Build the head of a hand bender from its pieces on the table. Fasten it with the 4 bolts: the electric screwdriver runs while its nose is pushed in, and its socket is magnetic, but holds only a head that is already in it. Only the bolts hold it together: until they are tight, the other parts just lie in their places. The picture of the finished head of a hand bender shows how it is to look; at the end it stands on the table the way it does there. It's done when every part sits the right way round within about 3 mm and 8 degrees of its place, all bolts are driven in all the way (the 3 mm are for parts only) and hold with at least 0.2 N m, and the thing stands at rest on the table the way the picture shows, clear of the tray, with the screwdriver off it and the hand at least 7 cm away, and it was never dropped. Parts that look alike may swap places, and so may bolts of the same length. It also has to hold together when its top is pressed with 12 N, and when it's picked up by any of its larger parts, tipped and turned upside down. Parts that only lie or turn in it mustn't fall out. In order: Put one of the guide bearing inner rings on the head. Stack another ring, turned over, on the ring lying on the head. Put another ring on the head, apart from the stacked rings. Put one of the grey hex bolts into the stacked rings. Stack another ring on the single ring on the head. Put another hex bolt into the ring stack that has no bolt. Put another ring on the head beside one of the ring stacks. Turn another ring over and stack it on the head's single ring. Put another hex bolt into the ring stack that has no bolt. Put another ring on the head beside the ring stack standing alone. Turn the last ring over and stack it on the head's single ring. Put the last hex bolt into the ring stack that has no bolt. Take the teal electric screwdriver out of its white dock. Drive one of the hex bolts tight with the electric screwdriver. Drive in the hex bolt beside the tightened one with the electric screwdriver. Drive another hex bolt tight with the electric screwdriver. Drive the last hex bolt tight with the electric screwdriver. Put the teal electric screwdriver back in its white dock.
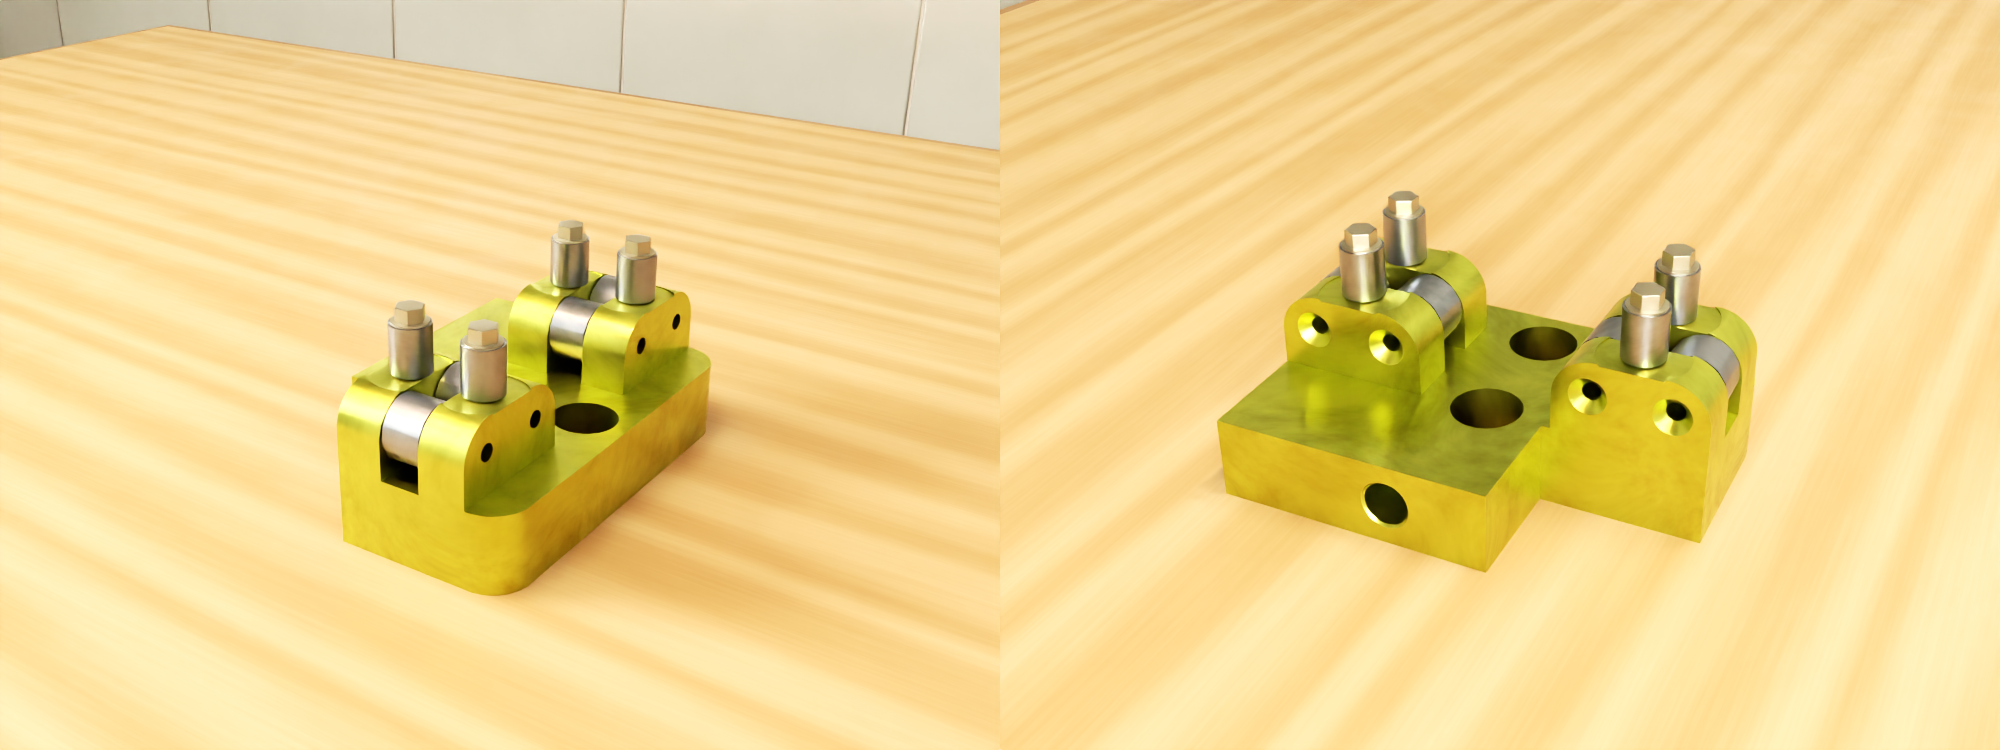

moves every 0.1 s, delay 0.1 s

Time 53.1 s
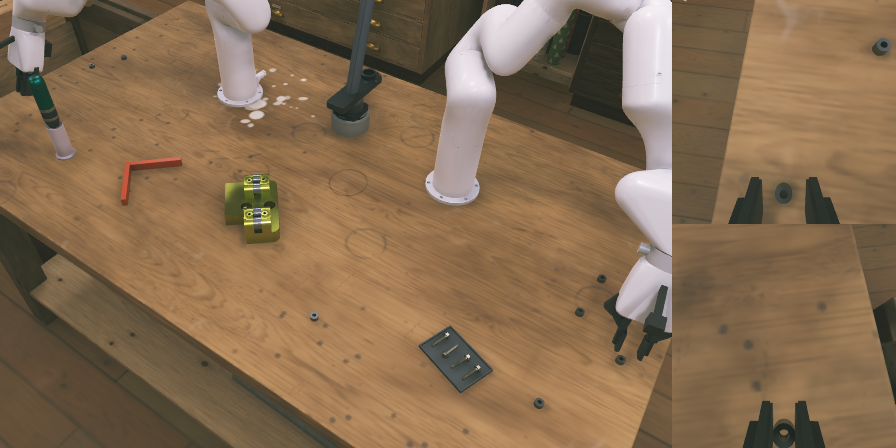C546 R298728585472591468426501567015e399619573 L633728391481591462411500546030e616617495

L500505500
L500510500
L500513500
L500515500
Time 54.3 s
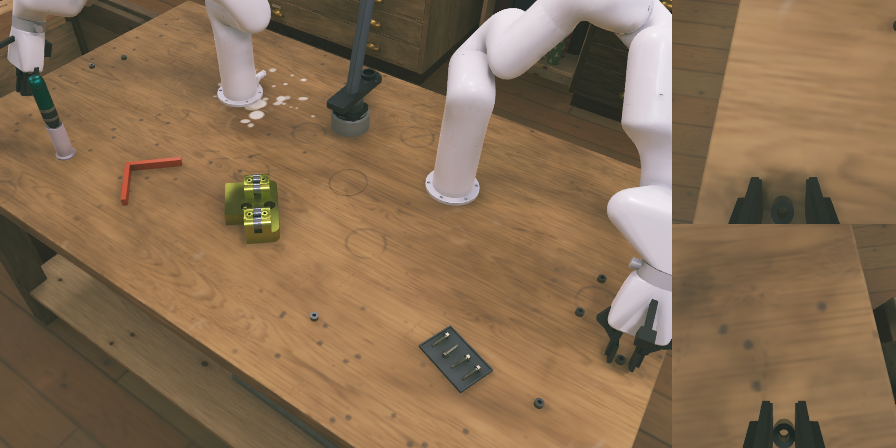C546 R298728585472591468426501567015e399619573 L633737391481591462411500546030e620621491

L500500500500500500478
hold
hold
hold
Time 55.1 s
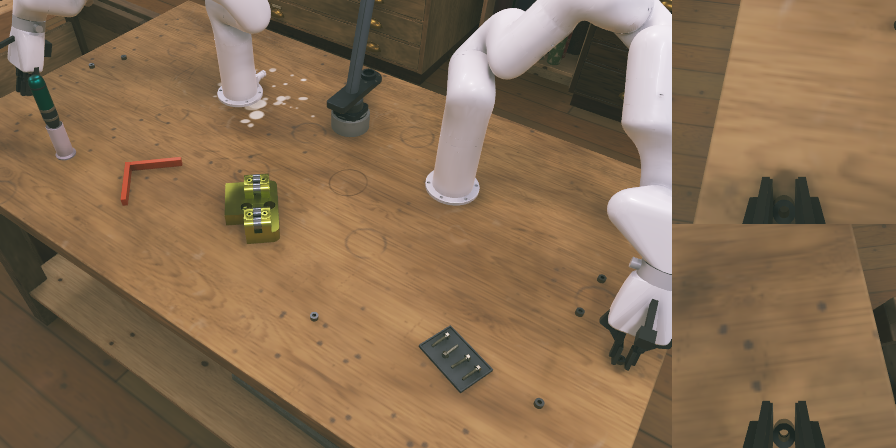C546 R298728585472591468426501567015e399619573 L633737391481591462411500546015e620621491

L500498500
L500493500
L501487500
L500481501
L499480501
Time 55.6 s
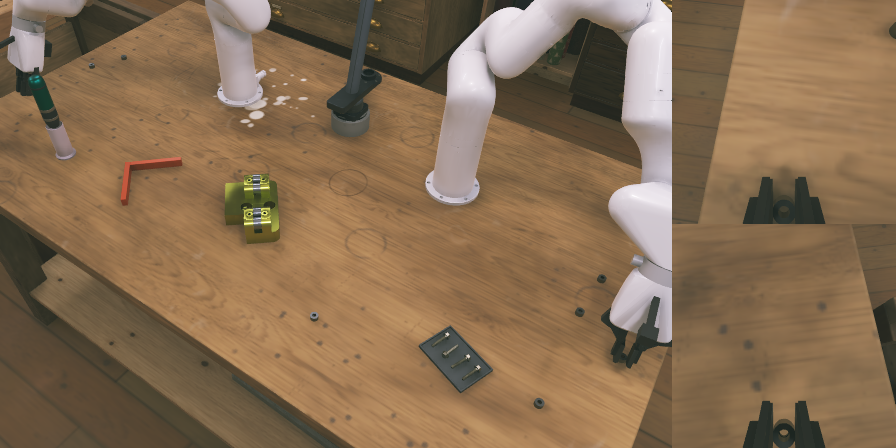C546 R298728585472591468426501567015e399619573 L633735391481591462411501546015e619620492

L499483500
L500491500
hold
L500499500
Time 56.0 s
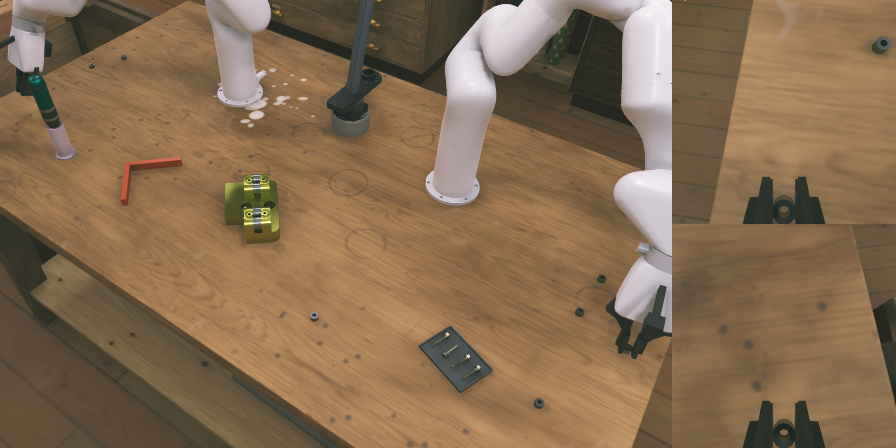C546 R298728585472591468426501567015e399619573 L633728391481591462411501546015e616617495

hold
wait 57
L497498500
L492495499
L481490497
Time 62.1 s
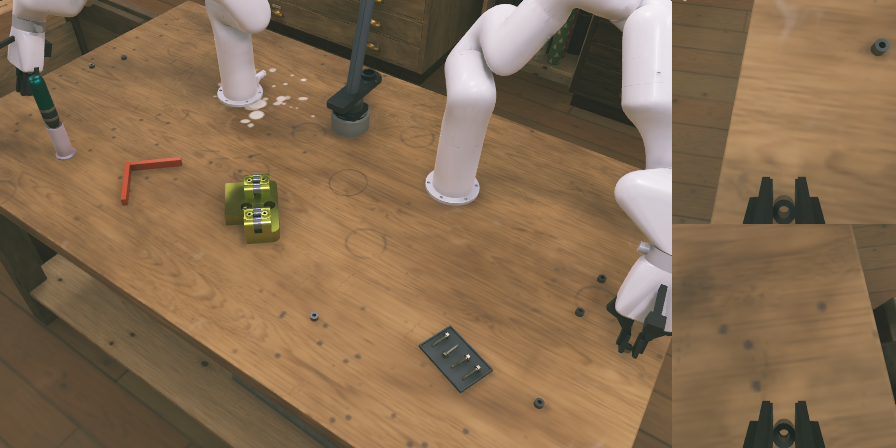C546 R298728585472591468426501567015e399619573 L632728391481591462411500546015e616616495

L469484496e480487500
L459478494
L455474493500501500500
L454473494
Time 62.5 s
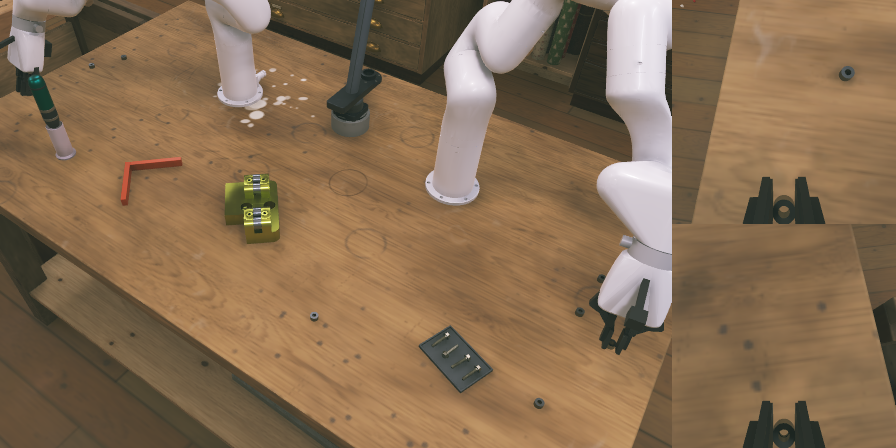C546 R298728585472591468426500567015e399619573 L621721389481591462411501546015e609611496

L454474496
L452475498e463485507
L452478501
L451480503
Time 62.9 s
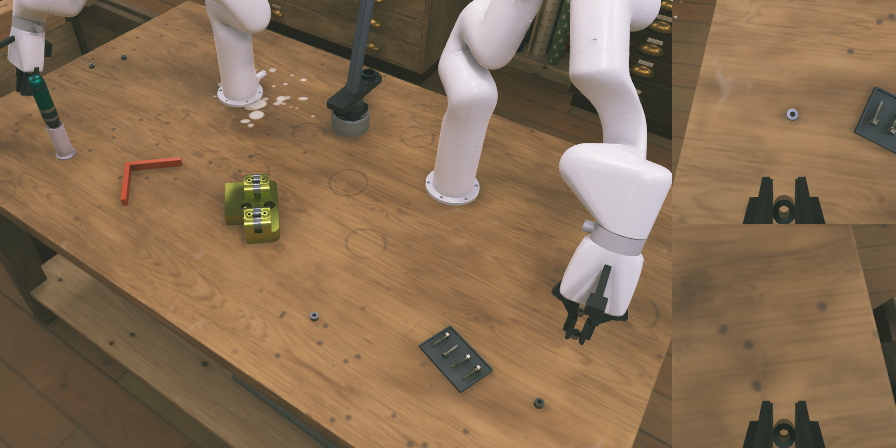C546 R298728585472591468426500567015e399619573 L601710387481591462411501546015e594605498

L452482507
L451481508
L450482510500501500500
L448485513
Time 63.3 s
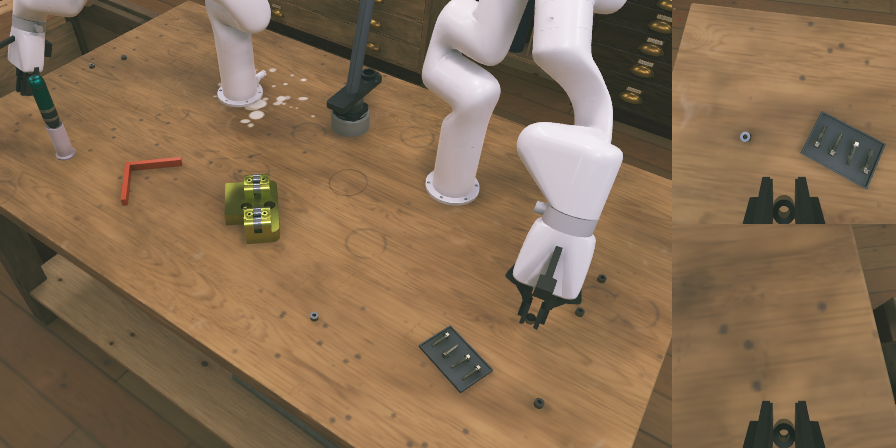C546 R298728585472591468426501567015e399619573 L581702389481591462411501546015e588603505

R500500500 L449487515
L449491518
L449494520500501501500
L451498523
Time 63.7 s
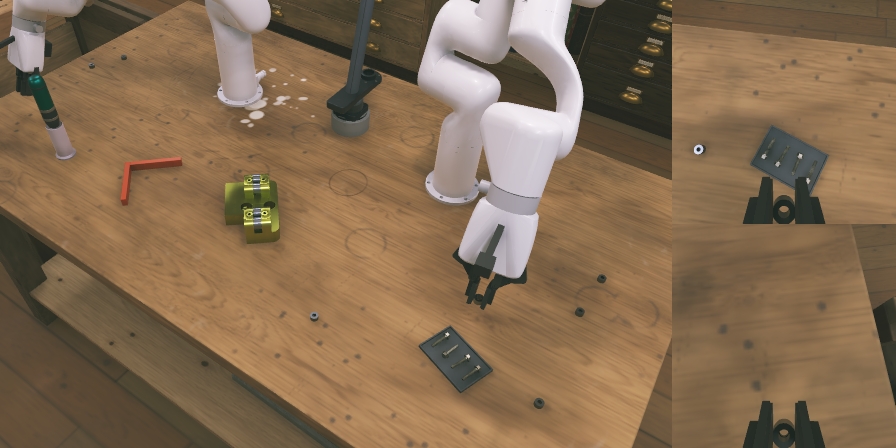C546 R298728585472591468426501567015e399619573 L559697395481591462411501546015e588603512

L453497525
L455499528
L456502529
L457505530
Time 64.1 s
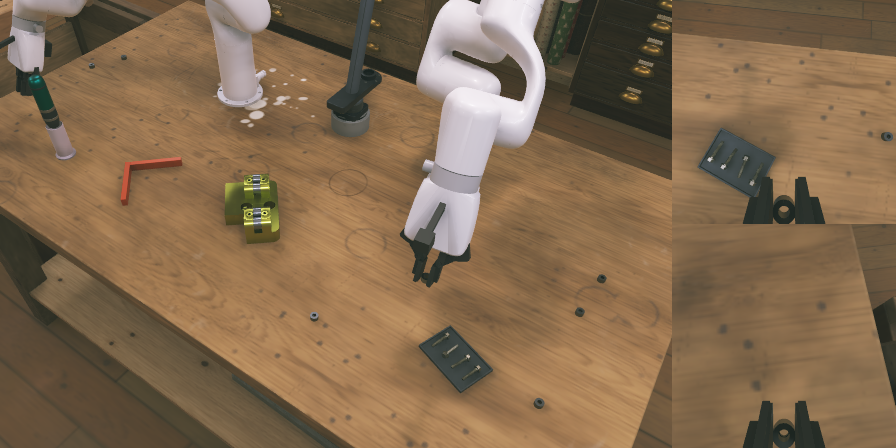C546 R298728585472591468426501567015e399619573 L539696406480590462412500547015e588603517

L455505532500501500500
L457506532
L456508534
L458508534501501500500
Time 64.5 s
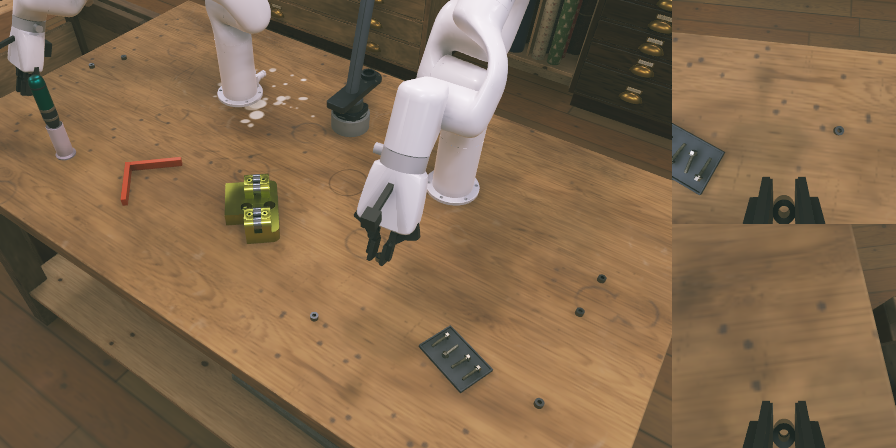C546 R298728585472591468426501567015e399619573 L520698419480591462412501547015e586603520

L458507533
L459506534
L459507535
L459506535e489498493
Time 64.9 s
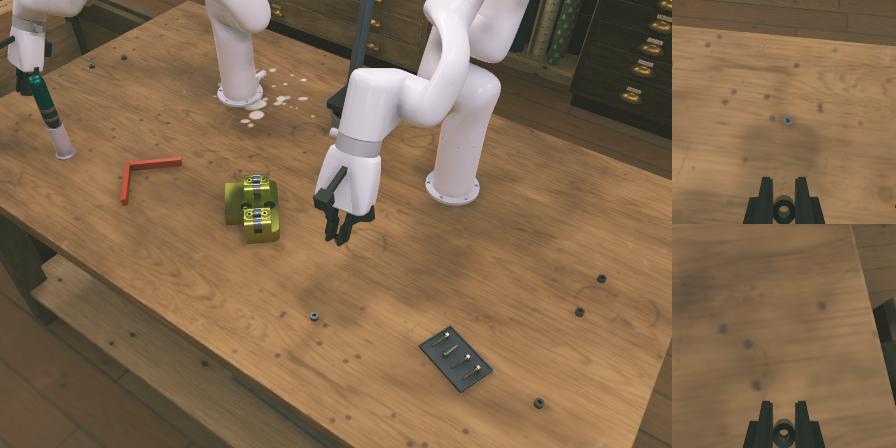C546 R298728585472591468426500567015e399619573 L503701433480591463412500548015e582602519

L461506533500501500500
L461506533
L459507533
L457508534
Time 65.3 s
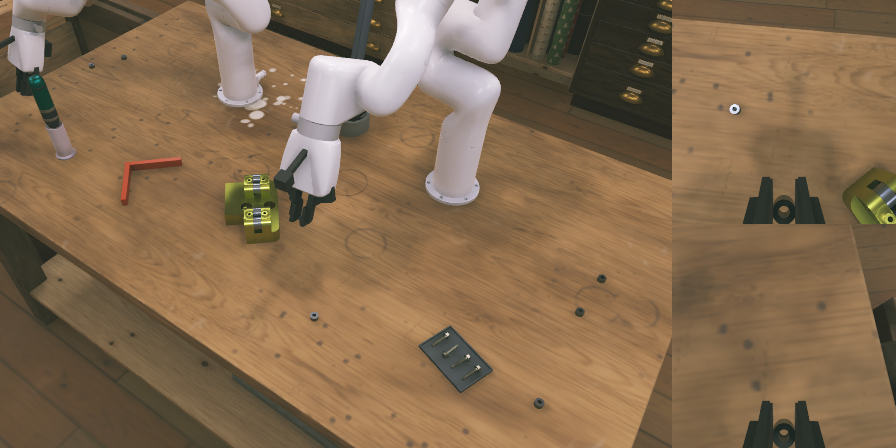C546 R298728585472591468426500567015e399619573 L486704447480591463413500549015e576602516

L458508535
L458510535500501501500
L463513532
L471520525
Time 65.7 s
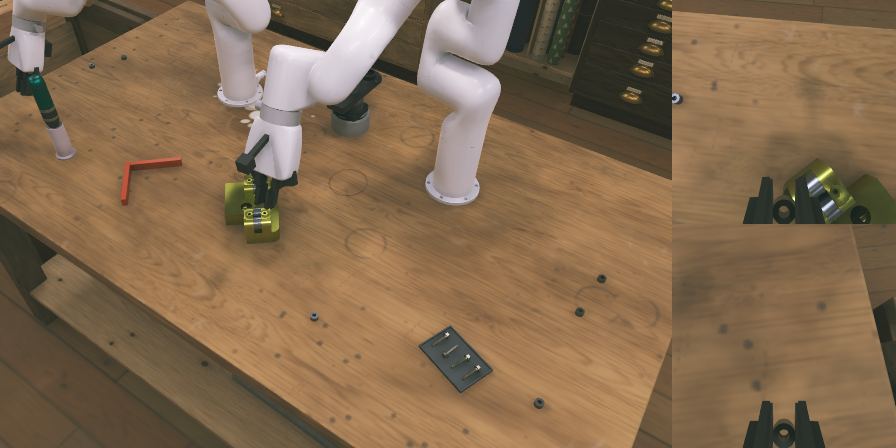C546 R298728585472591468426500567015e399619573 L468707461480591463413500549015e566601510

L480525516
L490525506
L495518502
L498509500
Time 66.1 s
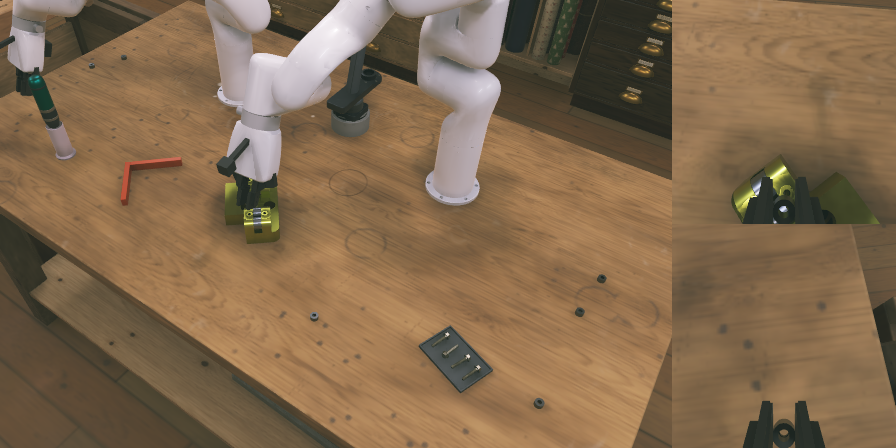C546 R298728585472591468426500567015e399619573 L459717468480591463413500549015e555603500

L501505500
hold
hold
hold
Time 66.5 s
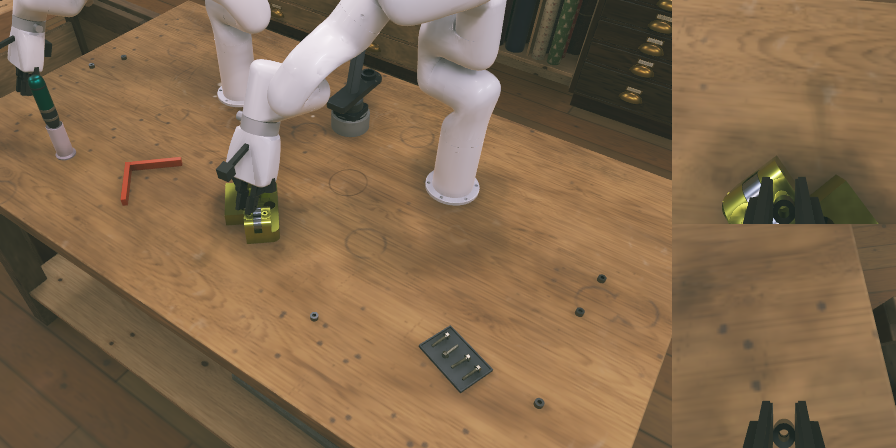C546 R298728585472591468426501567015e399619573 L458720469479591463413500549015e554604498

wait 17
L500502499
L499504498
L500505498
L499504500
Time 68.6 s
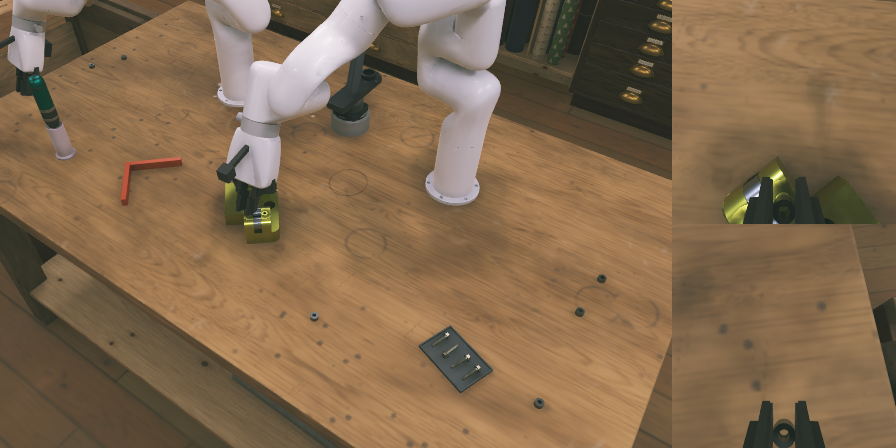C546 R298728585472591468426501567015e399619573 L458720468479591463413500549015e553604497

L500504501
L500504500
hold
hold
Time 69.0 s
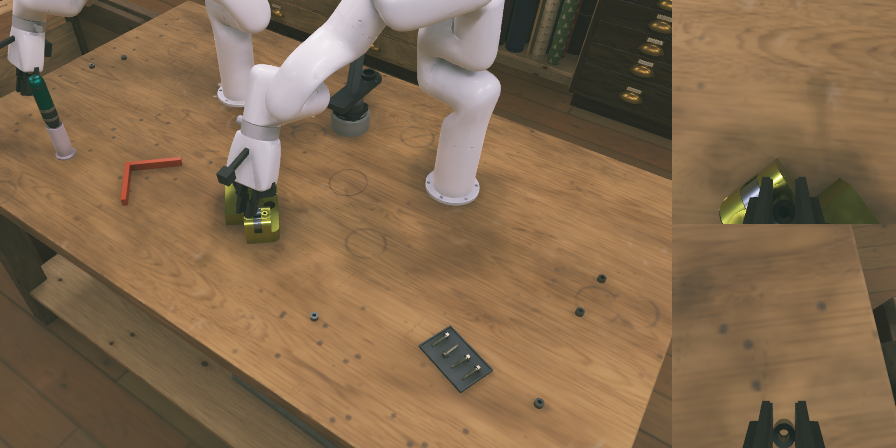C546 R298728585472591468426501567015e399619573 L458722468479591463413500549015e552605496

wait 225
L500501500500500500514
L500501500500500500508
hold
hold
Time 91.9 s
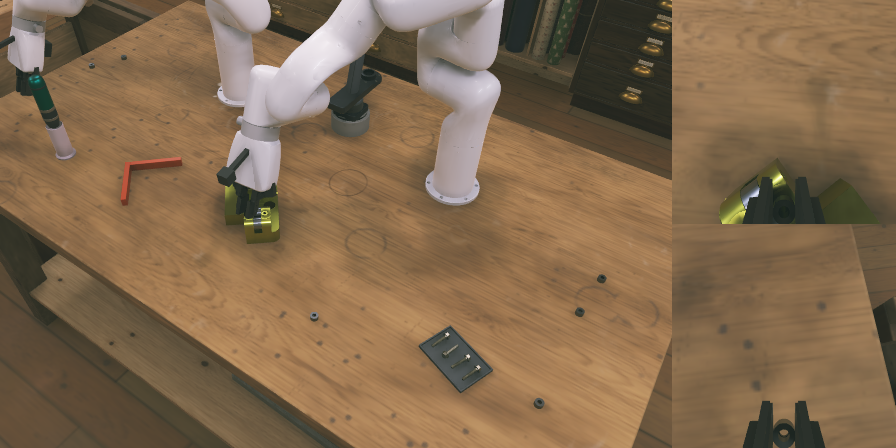C546 R298728585472591468426501567015e399619573 L458722468479591463413500549018e552605496

hold
R502498499500501499500 L500495500
R506496497501502498500 L500488500500500500507
R513490492502504496500e515493495 L500479500501498498500
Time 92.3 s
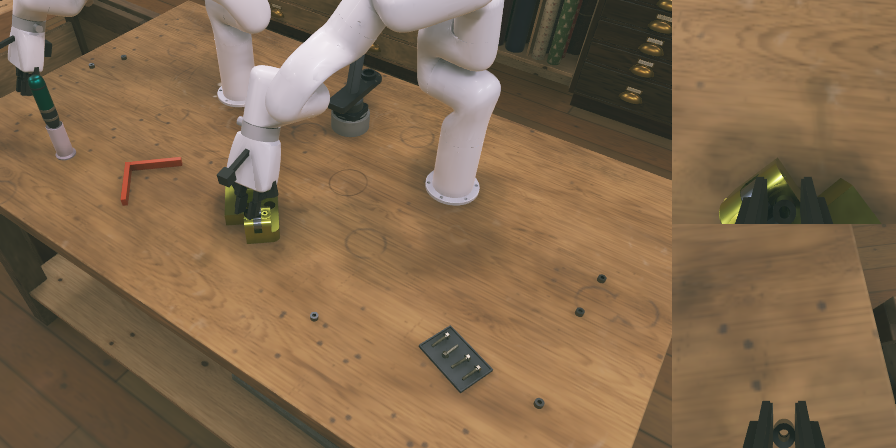C546 R298728585472591468426501567015e399619573 L458722468479591463413500549023e552605497

R521483488503506492500 L501471500502496496500
R527476484503508489500 L500470502504493494500
R533472482503510487500 L502479505507490491500
R537470480503510486500e536483506 L504488507509488489500
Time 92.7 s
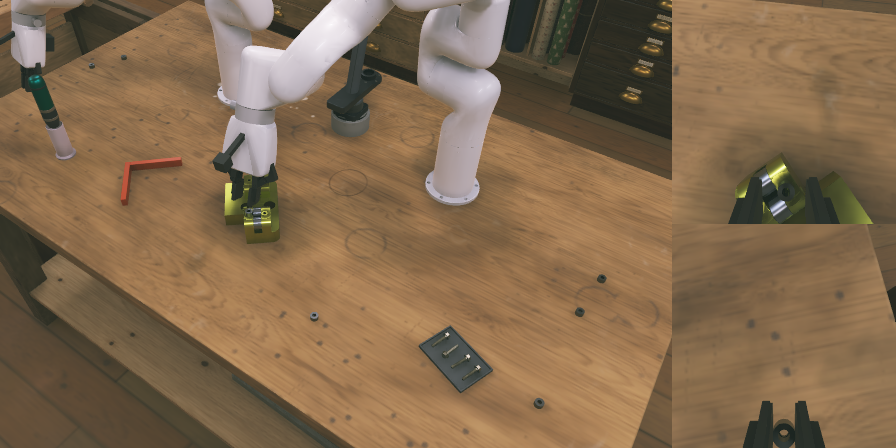C546 R306721581479594474432505573015e408614572 L458711468485593465410502544030e557603502

R537469480503510485500 L503491507509488489500
R539469479502510485500e532488509 L502491508510487489500
R539470479502510485500 L502493508510486489500
R538471479501509485500e525496499 L502493506510486490500
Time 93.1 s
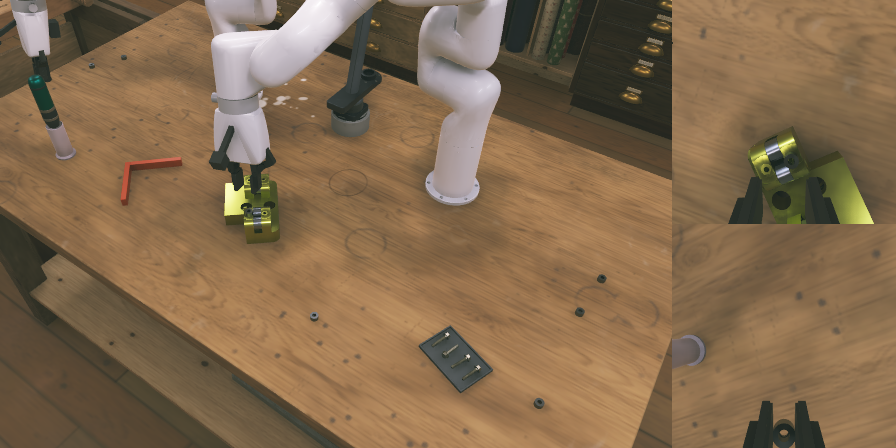C546 R322708573494598479446514583015e423607577 L460707471505597477405511529030e553604499

R537469480500509484500 L503492506511486491500
R537470480499508484500 L502491505511486492500
R536472480499508485500 L502493506511486492500
R536474478498507486500 L502494506511486492500
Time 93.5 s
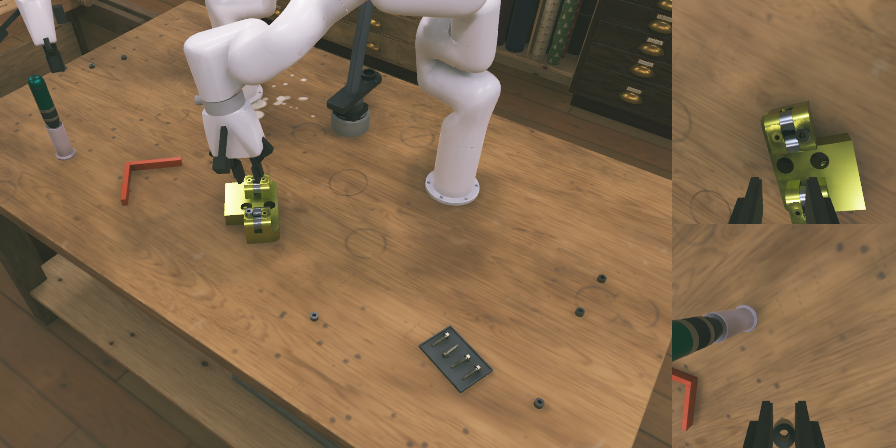C546 R337696565510597480461523589015e434606575 L461703474519598495403520512030e548607494

R536476478498507486500 L501494505511486493500
R536479480497507486500 L501493506512486494500
R536481479496506486500 L502493506512486494500
R536483480496507487500 L502492506512485494500
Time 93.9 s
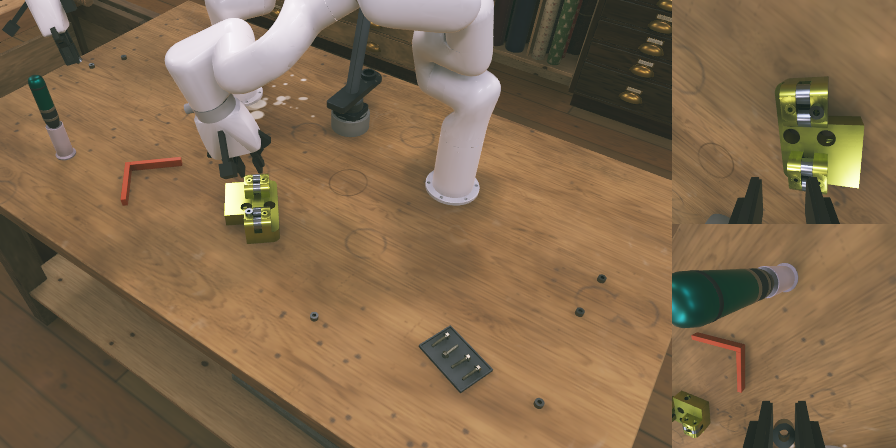C546 R352686556526594476476530592015e441608571 L461700477528595516404528497030e544610488

R534485481496506488500 L501493506512485495500
R534487480495506488500 L501493505512485496500
R533488480494506488500 L501492506512485496500
R533490479494506488500 L501492506511485496500
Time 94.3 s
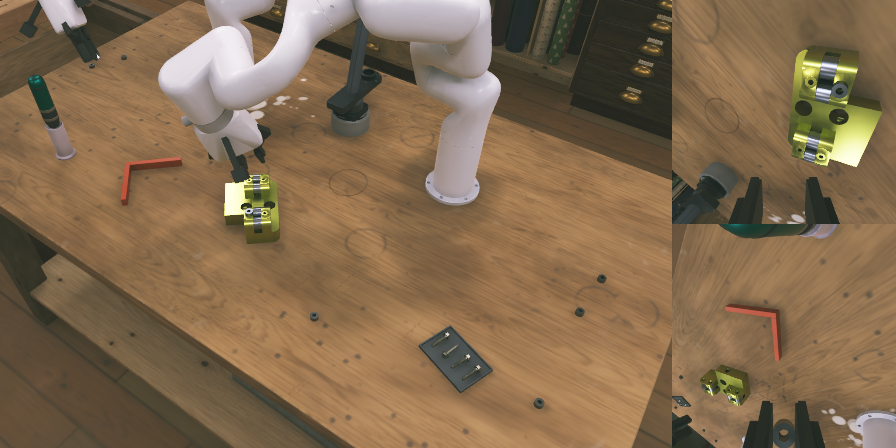C546 R367680548538587468490538592015e447609569 L462697480528588537409537482030e543612484

R533493480494505489500 L501493506511485497500
R534495480494505489500 L501493505512484498500
R533496481493505490500 L502494505512485498500
R533498481493505490500 L501493506512484499500
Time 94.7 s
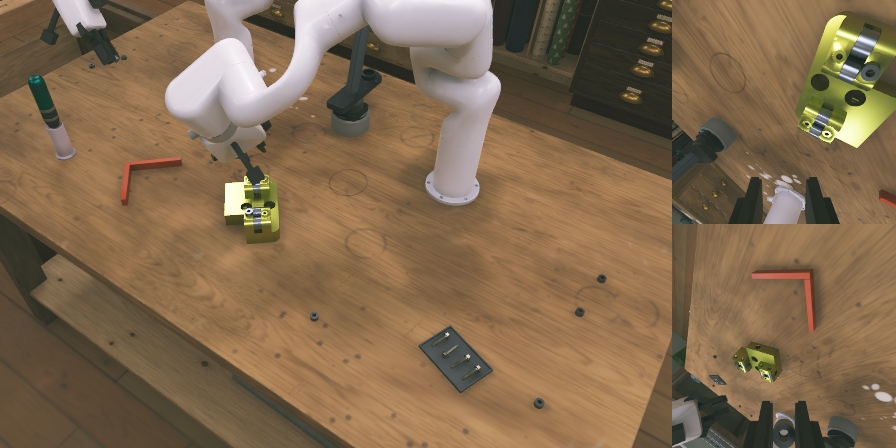C546 R381677540548577458504546589015e454612568 L462694483521580557416544469030e544612482

R534499481493505491500e521506501 L501492507512484499500
R533501481492504491500 L500492506511484499500
R530502482492504492500 L500493505511485500500
R530503481492504492500 L500493505511484501500
